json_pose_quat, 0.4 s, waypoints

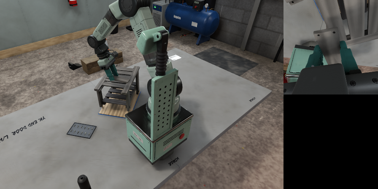R 368 17 1035, -30 -17 -94, 49 -87 0, 37. Camera -491 473 1644, 63 -48 -61, -62 -79 -2
{"arm": {"position": [0.368, 0.017, 1.035], "rotation": [0.043, 0.952, 0.252, -0.168], "gripper": 0.037}}

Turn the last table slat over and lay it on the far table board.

{"arm": {"position": [0.370, 0.069, 0.999], "rotation": [0.067, 0.925, 0.320, -0.194], "gripper": 0.000}}
